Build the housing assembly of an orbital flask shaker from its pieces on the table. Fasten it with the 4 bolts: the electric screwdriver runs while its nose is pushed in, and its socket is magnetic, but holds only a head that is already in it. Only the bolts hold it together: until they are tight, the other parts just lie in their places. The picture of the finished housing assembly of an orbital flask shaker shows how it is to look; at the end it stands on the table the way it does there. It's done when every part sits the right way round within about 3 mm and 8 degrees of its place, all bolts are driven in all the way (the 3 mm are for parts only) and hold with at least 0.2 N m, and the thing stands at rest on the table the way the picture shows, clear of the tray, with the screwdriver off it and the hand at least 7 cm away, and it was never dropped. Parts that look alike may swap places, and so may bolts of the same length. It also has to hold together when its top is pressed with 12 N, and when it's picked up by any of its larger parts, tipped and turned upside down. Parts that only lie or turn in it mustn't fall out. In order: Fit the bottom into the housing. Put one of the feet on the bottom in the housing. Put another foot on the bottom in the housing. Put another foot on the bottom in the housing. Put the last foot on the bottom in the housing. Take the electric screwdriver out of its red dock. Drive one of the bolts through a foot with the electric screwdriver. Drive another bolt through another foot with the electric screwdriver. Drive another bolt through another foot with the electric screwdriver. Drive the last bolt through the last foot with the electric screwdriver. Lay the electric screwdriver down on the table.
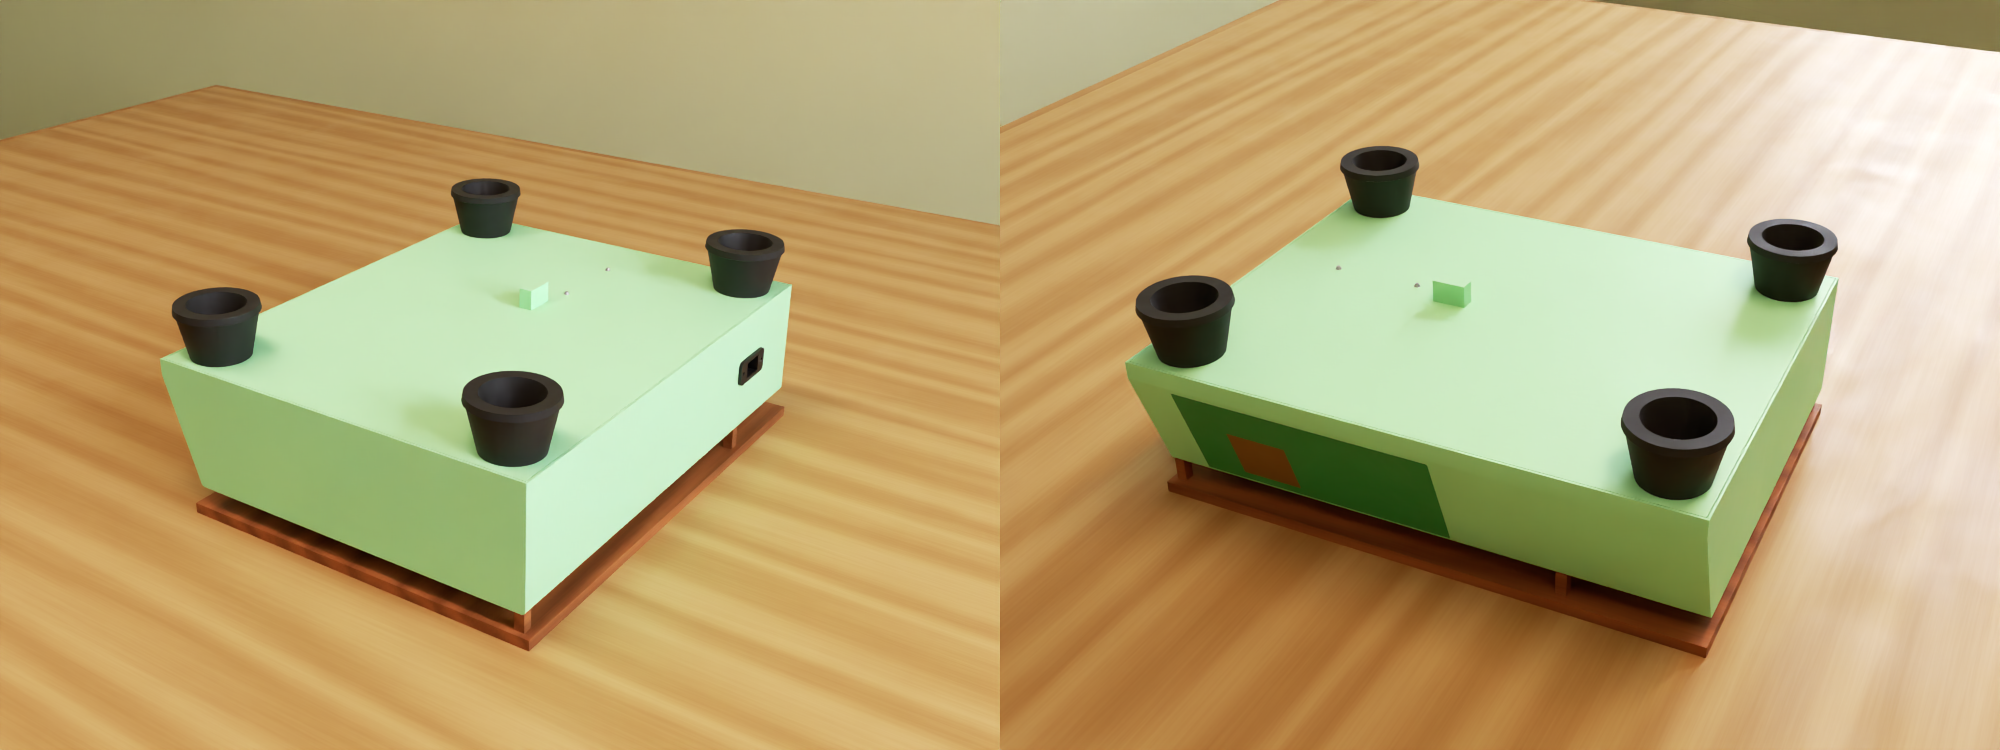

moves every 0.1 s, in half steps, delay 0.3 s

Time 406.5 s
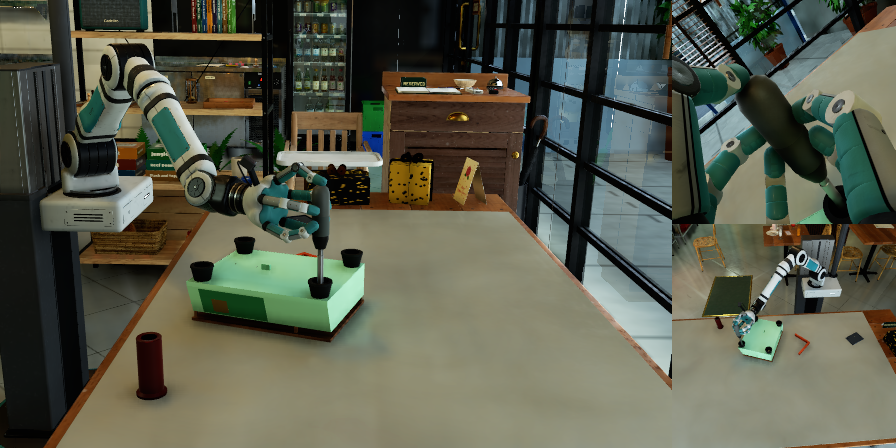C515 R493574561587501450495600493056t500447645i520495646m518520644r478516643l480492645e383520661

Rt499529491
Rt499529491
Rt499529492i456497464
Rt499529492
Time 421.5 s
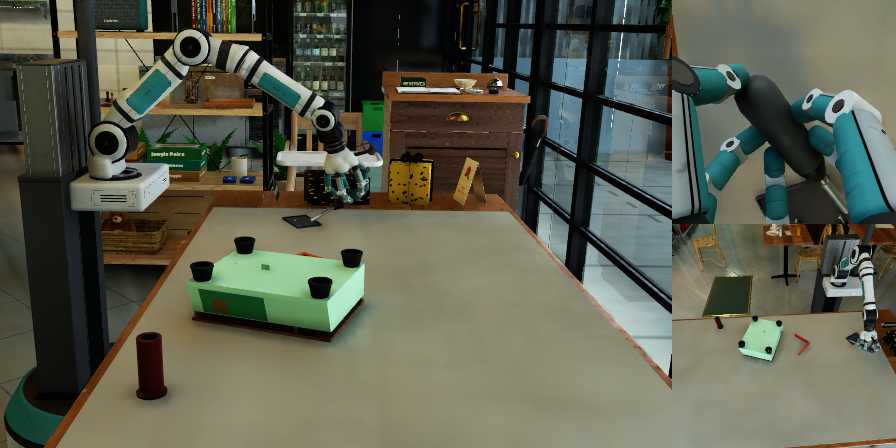C515 R513619769531593518423536447056t500447645i520494646m518520644r478516643l480492645e403514760

Rt499529492
Rt499529492
Rt499529492
Rt499529492
Rt499529492
Rt499529492
Rt499529492
Rt499529492
Rt499529492
Rt499529492
Rt499529492
Rt499529492
Rt499529492
Rt499529492
Rt499529492
Rt499529492
Rt499529492
Rt499529492
Rt499529492
Rt499529492
Rt499529492
Rt499529492
Rt499529492
Rt499529492
Rt499529492
Rt499529492
Rt499529492
Rt499529492
Rt499529492
Rt499529492
Rt499529492
Rt499529492
Rt499529492
Rt499529492
Rt499529492
Rt499529492
Rt499529492
Rt499529492
Rt499529492
Rt499529492
Rt499529492
Rt499529492
Rt499529492
Rt499529492
Rt499529492
Rt499529492
Rt499529492
Rt499529492
Rt499529492
Rt499529492
Rt499529492
Rt499529492
Rt499529492
Rt499529492
Rt499529492
Rt499529492
Rt499529492
Rt499529492
Rt499529492
Rt499529492
Rt499529492
Rt499529492
Rt499529492
Rt499529492
Rt499529492
Rt499529492
Rt499529492
Rt499529492
Rt499529492
Rt499529492
Rt499529492
Rt499529492
Rt499529492
Rt499529492
Rt499529492
Rt499529492
Rt499529492
Rt499529492
Rt499529492
Rt499529492
Rt499529492
Rt499529492
Rt499529492
Rt499529492
Rt499529492
Rt499529492
Rt499529492
R494496499500496500500t499529492
R479496504500484500500t499529492
R462496510500470500500t499529492
R443494515500456500500t499529492
R433494517500444500500t499529492
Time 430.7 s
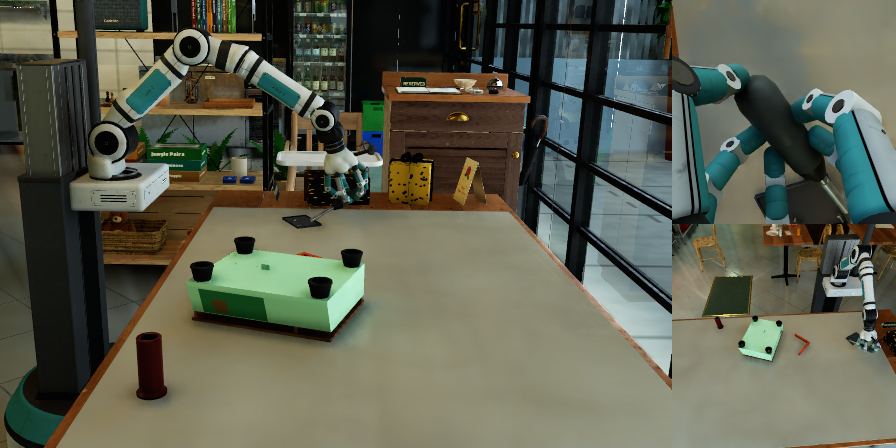C515 R511619769530593520426536443056t500447645i520494646m518520644r478516643l480492645e402513760

R424494518500436500500t499529492
R419494519501432502500t499529492
R419494519499432503500t499529492
R424496518498432501500t499529492
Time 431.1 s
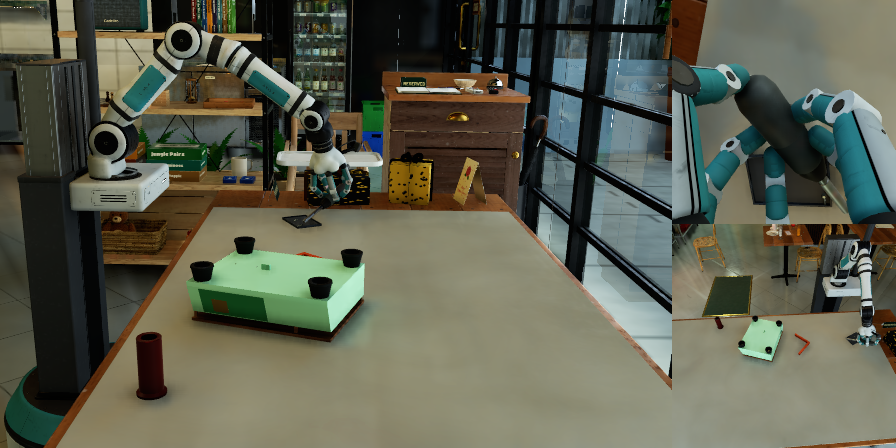C515 R497618773520593530455536418056t500447645i520494646m518520644r478516643l480492645e396509759

R423496521500432500500t499529492
R421498522501432502500t499529492
R420498520499432503500t499529492
R422498519499432503500t499529492
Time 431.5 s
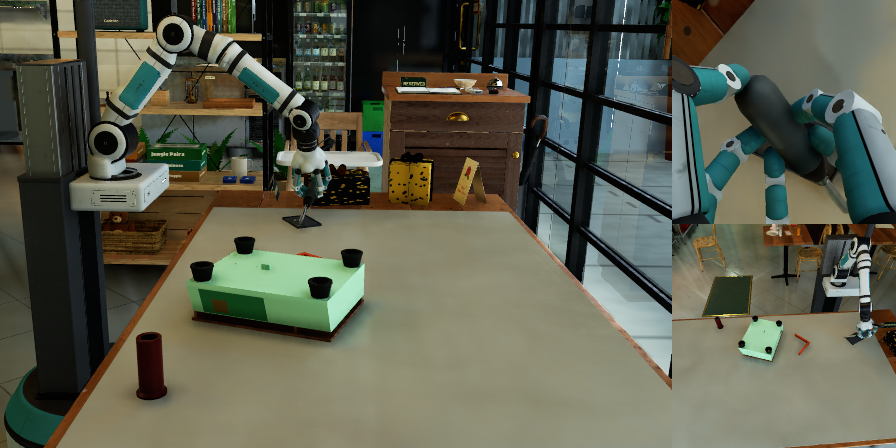C515 R480618778503593535502535406056t500447645i520494646m518520644r478516643l480492645e391505760

R423494521498432501500t499529492
R422492524498432501500t499529492
R417492527500432500500t499529492
R417494527501434502500t499529492
